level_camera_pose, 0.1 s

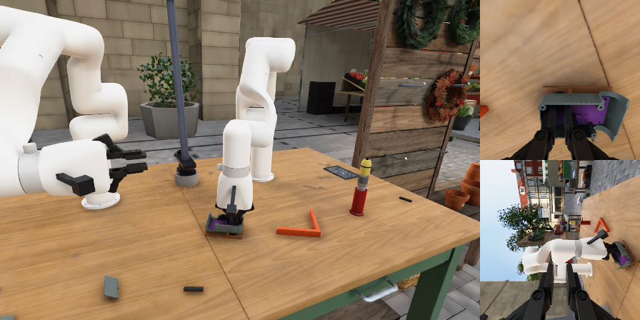R -212 188 508, 91 0 41, 0 100 0, 18. L -5 430 691, -1 100 1, -100 -1 8, 12. Camera 480, 1 33 94, 100 -3 0
R447547377591500541500600500018 L499608423499600501400499508012

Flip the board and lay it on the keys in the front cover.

L499608423499600501400499508007
